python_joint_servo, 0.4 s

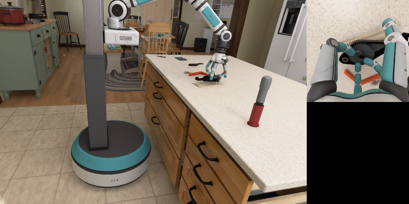R joints 18 59 74 -5 51 -134, 655 -209 812, -8 -4 -100, -49 87 0, 31, tips 0 -23 131, 89 -29 145, 14 19 131, -13 19 132, -89 -29 145. Torso joints 695. Base. Camera -51 -1357 1184, 23 88 -41, 97 -23 6
arm.servo_j([0.312, 1.027, 1.292, -0.084, 0.889, -2.345])
arm.gripper.move(0.031)
arm.move_thumb(0.000, -0.023, 0.131)
arm.move_index(0.089, -0.029, 0.145)
arm.move_middle(0.014, 0.019, 0.131)
arm.move_ring(-0.013, 0.019, 0.132)
arm.move_little(-0.089, -0.029, 0.145)
torso.move(0.695)
base.move(0.000, 0.000, 0.000)

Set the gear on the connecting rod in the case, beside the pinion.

arm.servo_j([0.313, 1.014, 1.297, -0.082, 0.899, -2.347])
arm.gripper.move(0.016)
arm.move_thumb(0.000, -0.011, 0.123)
arm.move_middle(0.008, 0.008, 0.124)
arm.move_ring(-0.007, 0.011, 0.127)
arm.move_little(-0.090, -0.029, 0.145)
